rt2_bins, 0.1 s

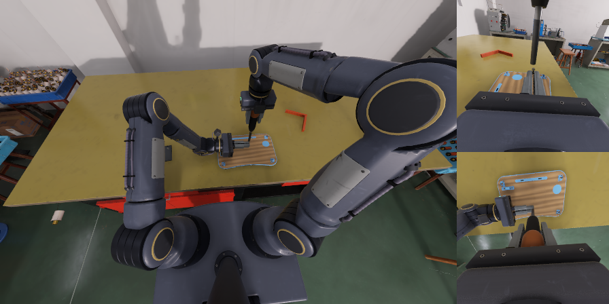R 441 -139 271, 0 0 -100, 0 -100 0, 34. L 438 -131 102, 0 -100 -9, -100 0 1, 3. Base. Camera 41 -6 717, 51 -4 -86, -9 -100 0

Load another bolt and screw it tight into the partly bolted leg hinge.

0 128 128 125 128 128 128 199 128 128 128 128 128 128 243 128 128 128
